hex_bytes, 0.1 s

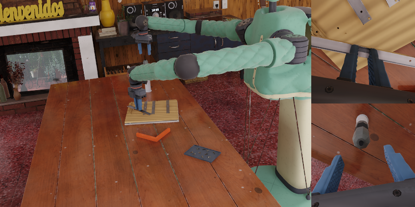R -123 619 2349, 0 100 0, -82 0 57, 64. L -165 820 1881, 0 100 0, 67 0 -74, 17. Camera 1659, -3 39 92, 100 8 0

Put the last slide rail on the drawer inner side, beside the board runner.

8088028028008007FF6A88697048017FB7F8995E82
